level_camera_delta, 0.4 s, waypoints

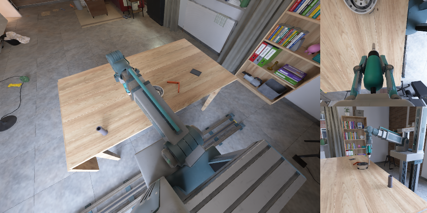R -227 568 495, 0 100 1, 39 1 -92, 34. Base. Camera 844, 0 85 52, 100 0 0

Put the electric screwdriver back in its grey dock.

R378502369499500501466
